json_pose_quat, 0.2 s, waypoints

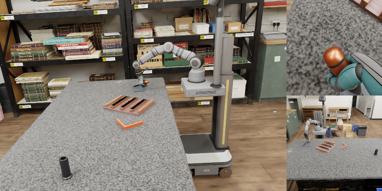R 485 -123 35, -53 -47 -71, 30 68 -67, 0, tips 13 34 102, 17 39 104, 4 34 101. Base. Camera 463 1945 743, 2 -93 -36, -100 0 -6
{"arm": {"position": [0.485, -0.123, 0.035], "rotation": [0.209, -0.245, -0.891, 0.318], "gripper": 0.000, "thumb": [0.013, 0.034, 0.102], "index": [0.017, 0.039, 0.104], "middle": [0.004, 0.034, 0.101]}, "base": [0.000, 0.000, 0.000]}

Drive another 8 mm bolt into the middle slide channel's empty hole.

{"arm": {"position": [0.484, -0.122, 0.035], "rotation": [0.207, -0.244, -0.892, 0.318], "thumb": [0.018, 0.053, 0.094], "index": [0.015, 0.019, 0.092], "middle": [0.004, 0.032, 0.100]}, "base": [0.001, 0.001, 0.000]}
